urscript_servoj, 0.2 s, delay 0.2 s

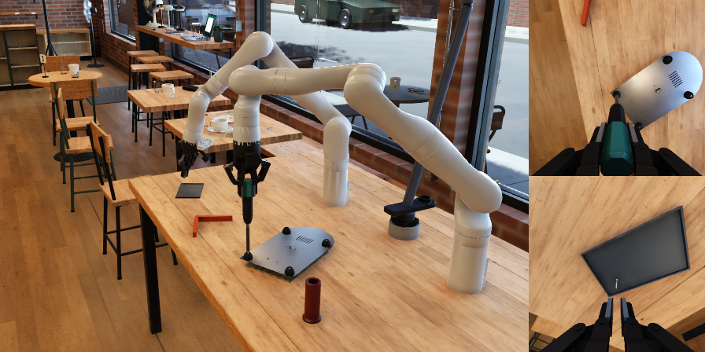R joints -43 45 -6 88 15 32 157, 517 -732 830, 17 -21 -96, 78 63 0, 10. L joints 26 49 -29 46 22 89 50, 557 -39 1009, 0 0 -100, -99 13 0, 27. Camera 1146 1254 1576, -42 -84 -35, -90 44 0
servoj([-0.7572, 0.7939, -0.1072, 1.5360, 0.2553, 0.5584, 2.7396]) # right
rq_move(225) # right
servoj([0.4623, 0.8602, -0.5092, 0.8027, 0.3813, 1.5479, 0.8772]) # left
rq_move(173) # left

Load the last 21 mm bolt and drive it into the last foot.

servoj([0.4612, 0.8610, -0.5088, 0.8105, 0.3818, 1.5400, 0.8764]) # left
rq_move(203) # left
